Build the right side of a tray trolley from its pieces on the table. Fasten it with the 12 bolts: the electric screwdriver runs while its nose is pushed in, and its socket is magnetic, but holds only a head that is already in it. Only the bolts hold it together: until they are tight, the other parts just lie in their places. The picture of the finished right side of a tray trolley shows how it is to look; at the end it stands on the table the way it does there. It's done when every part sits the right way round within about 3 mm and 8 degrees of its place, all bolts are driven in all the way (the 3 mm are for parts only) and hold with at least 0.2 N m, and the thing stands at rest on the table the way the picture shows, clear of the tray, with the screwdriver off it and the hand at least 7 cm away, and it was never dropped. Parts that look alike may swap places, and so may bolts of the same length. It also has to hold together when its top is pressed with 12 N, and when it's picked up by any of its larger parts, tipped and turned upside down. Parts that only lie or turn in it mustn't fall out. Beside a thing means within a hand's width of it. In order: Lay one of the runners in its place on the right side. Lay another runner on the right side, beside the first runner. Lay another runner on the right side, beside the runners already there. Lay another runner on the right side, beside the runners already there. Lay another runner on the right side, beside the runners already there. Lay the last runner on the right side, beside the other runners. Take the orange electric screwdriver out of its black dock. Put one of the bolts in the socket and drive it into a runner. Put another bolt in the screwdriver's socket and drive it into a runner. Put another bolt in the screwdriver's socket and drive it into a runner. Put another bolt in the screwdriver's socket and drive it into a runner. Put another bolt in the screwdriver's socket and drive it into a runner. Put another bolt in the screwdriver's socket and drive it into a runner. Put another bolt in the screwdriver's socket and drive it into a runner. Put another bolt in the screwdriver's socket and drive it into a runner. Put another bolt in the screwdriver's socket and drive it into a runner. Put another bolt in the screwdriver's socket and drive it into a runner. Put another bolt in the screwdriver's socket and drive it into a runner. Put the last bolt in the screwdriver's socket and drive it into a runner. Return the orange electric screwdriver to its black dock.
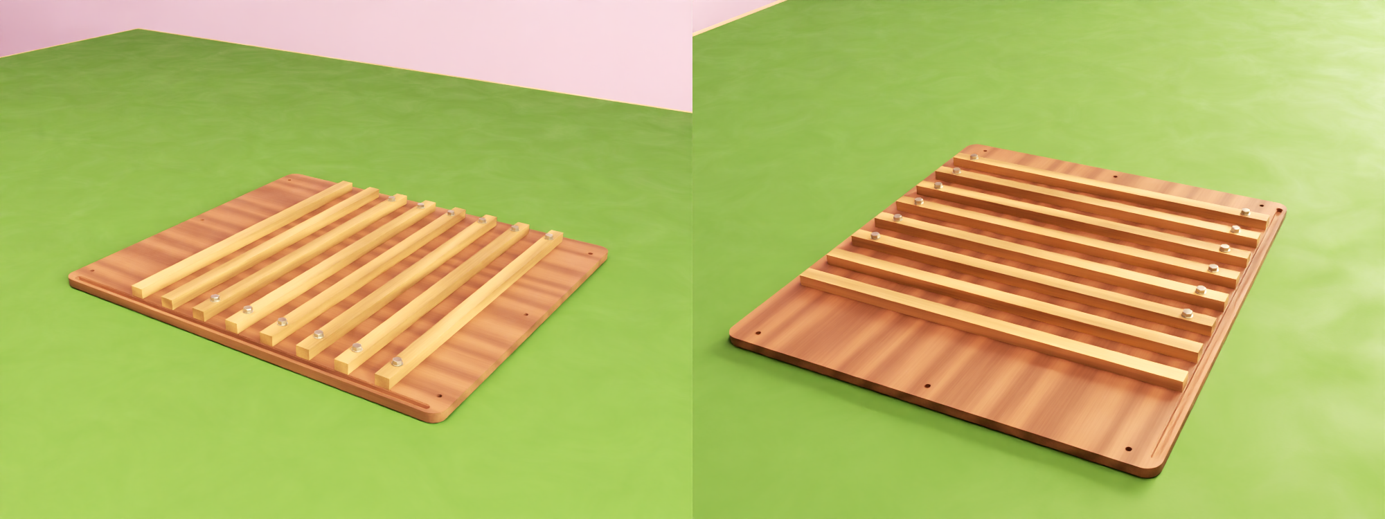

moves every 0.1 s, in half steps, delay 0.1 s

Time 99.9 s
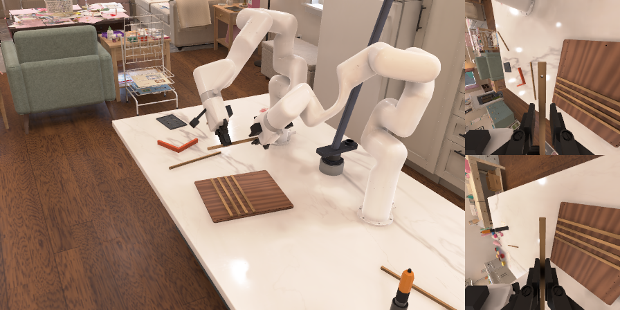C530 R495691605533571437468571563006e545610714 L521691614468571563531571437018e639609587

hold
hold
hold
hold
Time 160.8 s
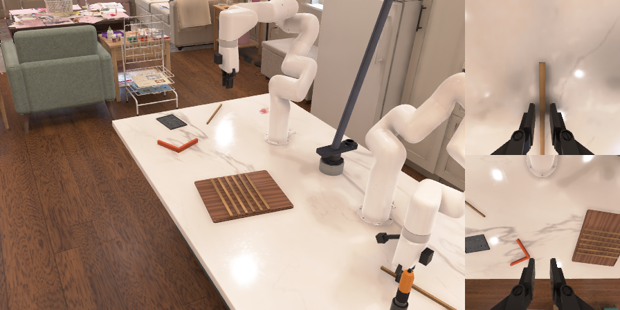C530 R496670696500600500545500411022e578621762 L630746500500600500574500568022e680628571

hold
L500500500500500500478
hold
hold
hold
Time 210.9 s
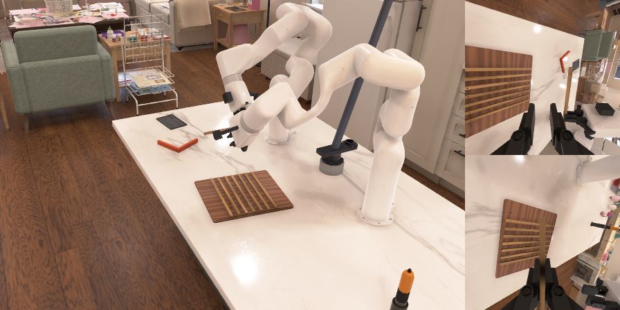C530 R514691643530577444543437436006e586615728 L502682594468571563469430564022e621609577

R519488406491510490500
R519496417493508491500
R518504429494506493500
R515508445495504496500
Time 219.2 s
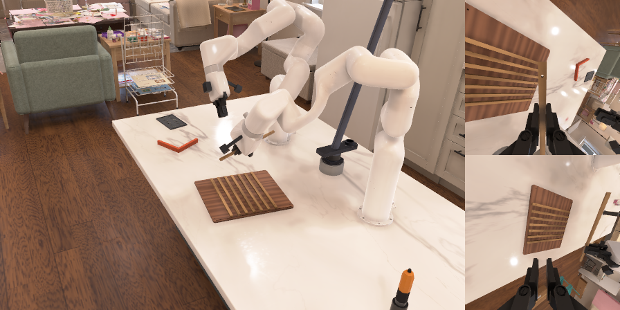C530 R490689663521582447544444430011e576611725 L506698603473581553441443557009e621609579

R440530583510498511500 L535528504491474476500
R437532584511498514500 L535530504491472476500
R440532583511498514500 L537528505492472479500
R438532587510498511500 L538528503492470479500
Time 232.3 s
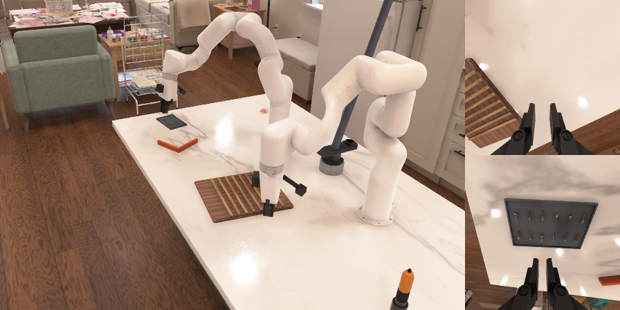C530 R418732765481597487563502423011e515622739 L536711519501600509507509401022e616610571

L721402177493360495500
L759396235492370494500e497508457
L754400311491390496500
L712416383491416496500e500506474
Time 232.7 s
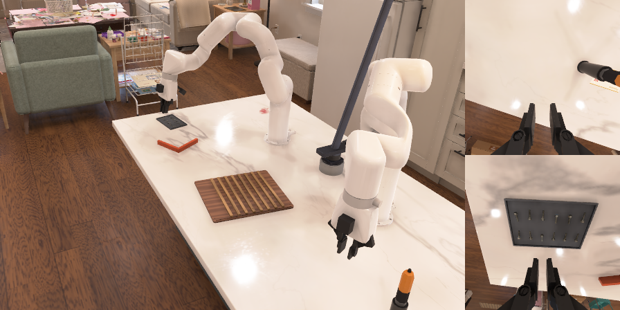C530 R418732765481597487563502423011e515622739 L580692466499600505580504441022e615612564

L648442435493446495500
L568470475497474497500
L521492492
hold
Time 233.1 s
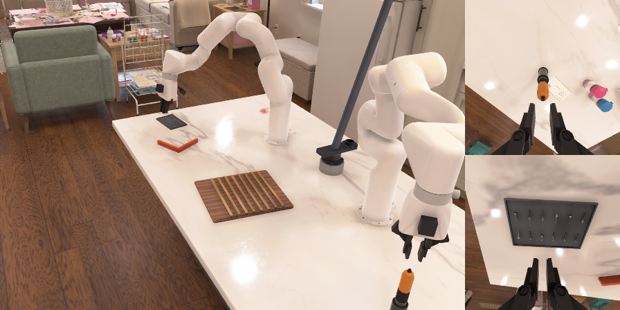C530 R418732765481597487563502423011e515622739 L607681453499600501596501473022e615613560

hold
hold
R500500500 L497500501
L497500501
hold
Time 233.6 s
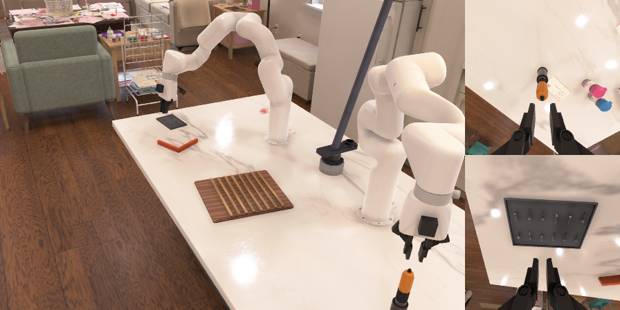C530 R418732765481597487563502423011e515622739 L607682453500600500596500472022e615613560

hold
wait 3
L500506500500498500500
L499514497500496500500
L497528497500494500500
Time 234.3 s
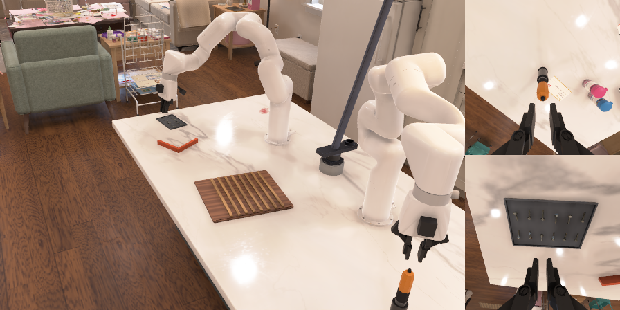C530 R418732765481597487563502423011e515622739 L607683453500600500596500473022e614613559

L497538497500492500500
L499546497500492500500
L499548497
L498550499
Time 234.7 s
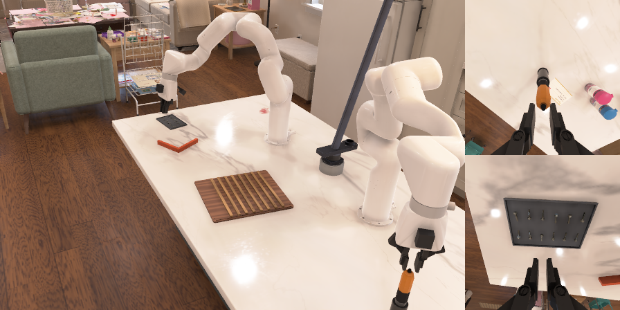C530 R418732765481597487563502423011e515622739 L607692453500600501598500478022e612614558

L498548499
L498560506
L498574510
L500502500500500500500
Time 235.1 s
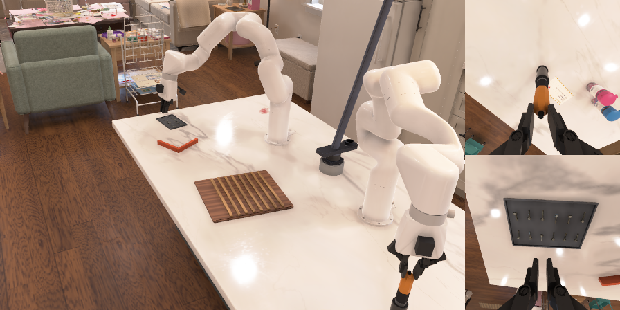C530 R418732765481597487563502423011e515622739 L607694451499600498598500478025e611615557

hold
L501504498
hold
hold
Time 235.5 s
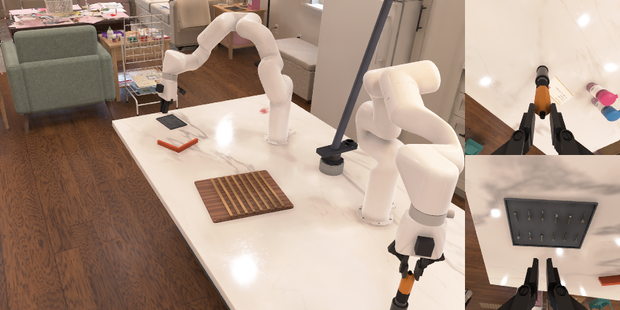C530 R418732765481597487563502423011e515622739 L607694451499600499598500478022e611615557

hold
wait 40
L500502500500500500528
hold
hold
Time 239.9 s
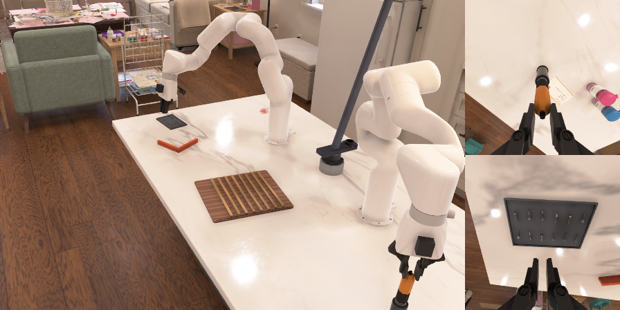C530 R418732765481597487563502423011e515622739 L607694451499600499598501478025e611615557

hold
hold
hold
hold
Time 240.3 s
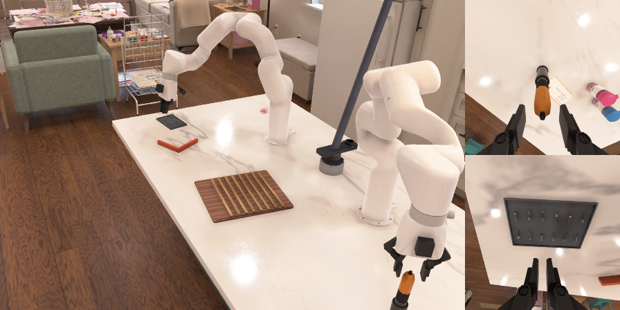C530 R418732765481597487563502423011e515622739 L607694451499600499598501478050e611615557

hold
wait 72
L500504500503500499500
L499510502504500500500
L499518502509502500500
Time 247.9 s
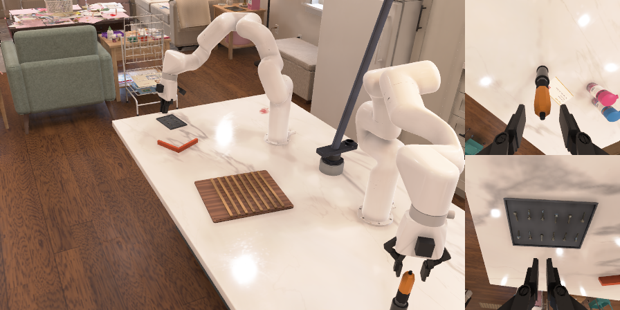C530 R418732765481597487563502423011e515622739 L607694451499600499598501478050e611615557

L504524502510502498500
L498530504509502500500
L499528502506500501500
L502526501
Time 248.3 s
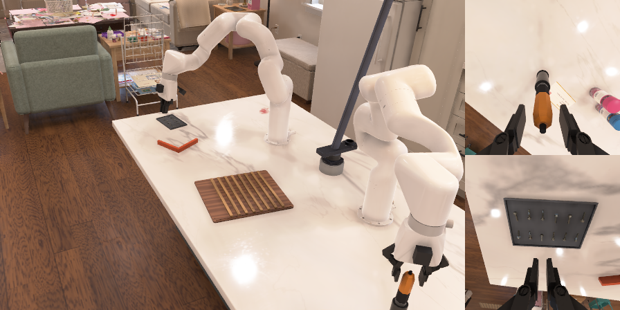C530 R418732765481597487563502423011e515622739 L607699451500600505597501477050e607618553

L499524502
L499518502
L500510500
L500504500
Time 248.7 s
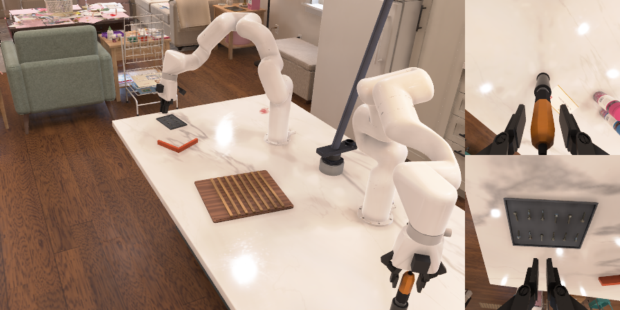C530 R418732765481597487563502423011e515622739 L607704452500600507597502477050e606619552

hold
hold
L500500500500500500460
L500500500500500500460
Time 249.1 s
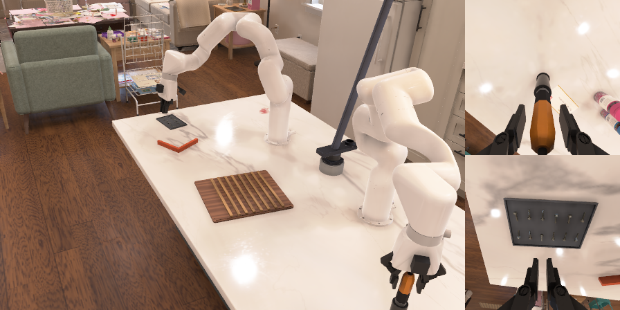C530 R418732765481597487563502423011e515622739 L607705452500600507597502477050e606619552

L500500500500500500460
L500500500500500500460
hold
hold
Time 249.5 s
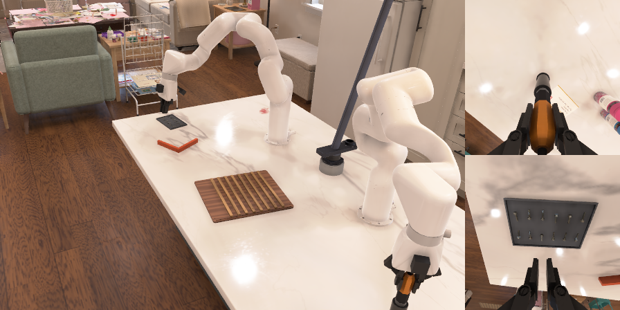C530 R418732765481597487563502423011e515622739 L607705452500600507597502477027e606619551

hold
hold
hold
hold
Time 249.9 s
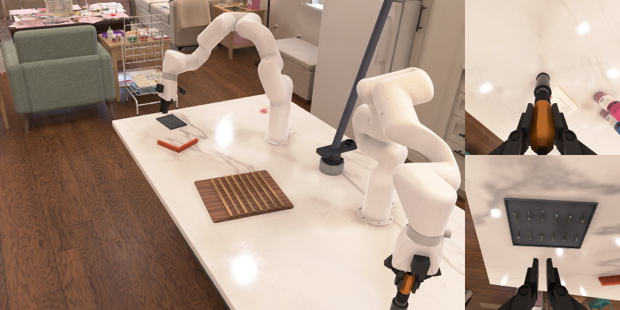C530 R418732765481597487563502423011e515622739 L607705452500600507597502477027e606619551

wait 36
L500498500
L499492502498500499500
L499482502496500500500
L500466504496500500500
L503450503494500499500
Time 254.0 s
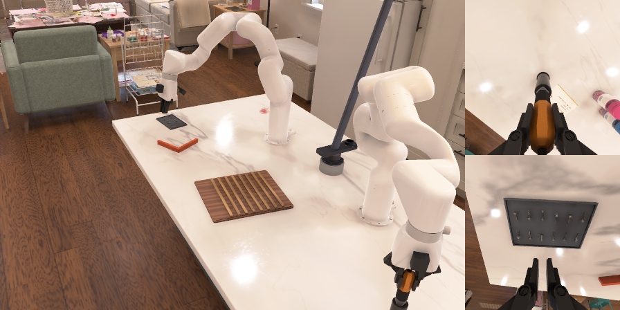C530 R418732765481597487563502423011e515622739 L607702452500600504597501478027e608617554

L499440502494502499500
L501436503494500499500
L499430502
L498424499
